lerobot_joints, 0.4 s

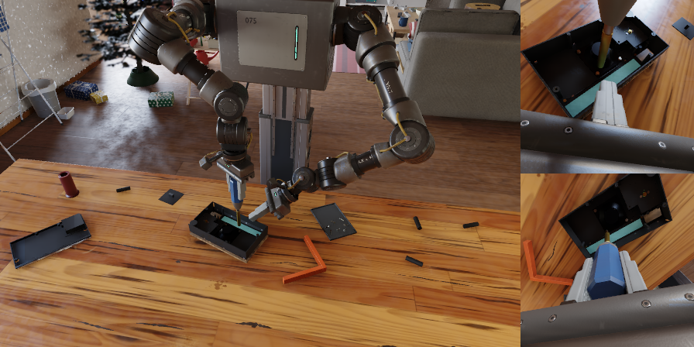R joints 102 -5 -125 97 -53 7 42, 469 -13 188, 0 0 -100, -53 -85 0, 34. L joints 56 32 -115 104 7 -22 -121, 435 23 64, 34 -72 -61, -91 -42 0, 0. Torso joints 826. Base. Camera 1221 291 892, -75 -23 -62, -28 96 -2
{"right_j1.pos": 101.7, "right_j2.pos": -4.8, "right_j3.pos": -125.4, "right_j4.pos": 96.6, "right_j5.pos": -52.8, "right_j6.pos": 7.3, "right_j7.pos": 42.2, "right_grip.pos": 31, "left_j1.pos": 56.3, "left_j2.pos": 32.0, "left_j3.pos": -115.2, "left_j4.pos": 104.4, "left_j5.pos": 6.9, "left_j6.pos": -22.4, "left_j7.pos": -120.9, "left_grip.pos": 0, "t1.pos": 825.6, "forward.pos": 0.0, "left.pos": 0.0, "turn_left.pos": 0.0}

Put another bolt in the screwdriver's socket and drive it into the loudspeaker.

{"right_j1.pos": 102.8, "right_j2.pos": -4.5, "right_j3.pos": -124.6, "right_j4.pos": 97.5, "right_j5.pos": -53.3, "right_j6.pos": 7.9, "right_j7.pos": 42.7, "right_grip.pos": 0, "left_j1.pos": 56.8, "left_j2.pos": 32.8, "left_j3.pos": -115.3, "left_j4.pos": 106.0, "left_j5.pos": 6.2, "left_j6.pos": -23.4, "left_j7.pos": -120.7, "left_grip.pos": 0, "t1.pos": 825.5, "forward.pos": 0.0, "left.pos": 0.0, "turn_left.pos": 0.0}
